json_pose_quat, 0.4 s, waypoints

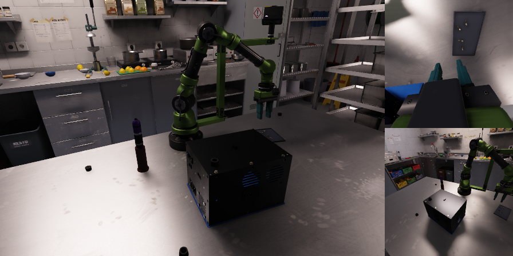R 160 338 135, 6 -1 -100, 10 99 -1, 38. Camera 886 -369 524, -83 38 -42, 43 90 -3
{"arm": {"position": [0.160, 0.338, 0.135], "rotation": [0.029, 0.052, 0.998, -0.006], "gripper": 0.038}}

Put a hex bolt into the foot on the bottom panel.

{"arm": {"position": [0.121, 0.397, 0.065], "rotation": [0.003, -0.194, 0.981, 0.000]}}
